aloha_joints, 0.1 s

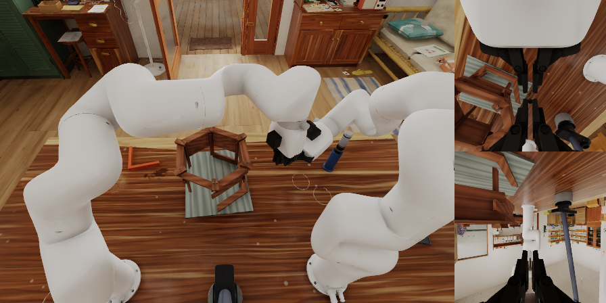R joints -16 5 1 129 45 105 32, 354 -218 236, -47 82 -31, -87 -50 0, 8. L joints 53 20 11 83 -4 77 4, 331 -178 274, 0 0 -100, -87 -50 0, 6. Camera -83 -3 804, 64 -2 -77, -4 -100 0
[0.930, 0.354, 0.190, 1.456, -0.069, 1.339, 0.078, 0.07, -0.279, 0.083, 0.026, 2.253, 0.778, 1.834, 0.561, 0.09]

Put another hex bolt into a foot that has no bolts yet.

[0.904, 0.235, 0.191, 1.587, -0.047, 1.326, 0.055, 0.00, -0.297, 0.134, 0.010, 2.164, 0.737, 1.881, 0.535, 0.10]
